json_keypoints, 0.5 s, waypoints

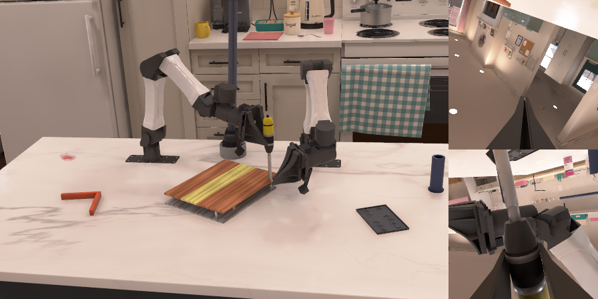R 288 172 931, 44 89 -16, -90 44 0, 32. L 477 216 881, 59 -80 -8, 77 60 -21, 1. Camera 2036 417 1634, -90 -20 -38, -19 98 -6
{"right": {"points": [236.1, 65.9, 950.9, 311.7, 160.7, 931.4, 265.2, 183.6, 931.4]}, "left": {"points": [405.8, 311.8, 890.7, 485.4, 222.2, 878.5, 468.8, 209.4, 883.0]}}

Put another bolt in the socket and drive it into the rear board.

{"right": {"points": [248.9, 70.0, 959.0, 319.9, 165.4, 930.3, 277.5, 186.2, 933.2]}, "left": {"points": [406.0, 311.8, 890.5, 485.1, 221.8, 878.5, 469.6, 209.9, 882.7]}}
